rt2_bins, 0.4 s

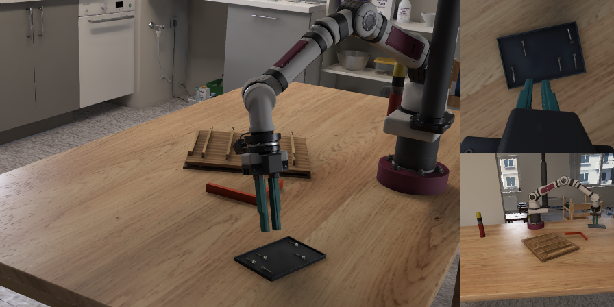R 141 523 44, -28 19 -94, 58 81 -1, 13. Camera -309 1556 567, 44 -84 -32, -87 -49 6

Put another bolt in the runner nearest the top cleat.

0 80 139 121 121 115 174 214
